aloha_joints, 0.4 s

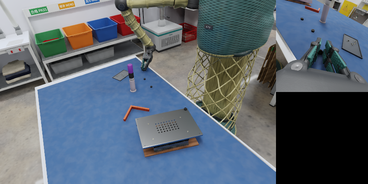R joints 96 42 -22 121 105 -91 -21, 405 -443 36, 79 48 -39, 52 -85 0, 16. Torso joints 754. Base. Camera 1188 669 831, -42 -67 -61, -80 59 -9
[1.679, 0.727, -0.390, 2.119, 1.833, -1.594, -0.372, 0.14, 0.754, 0.000, 0.000, 0.000]

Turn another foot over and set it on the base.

[1.572, 0.794, -0.290, 2.027, 1.755, -1.694, -0.385, 0.27, 0.766, 0.000, 0.000, 0.000]
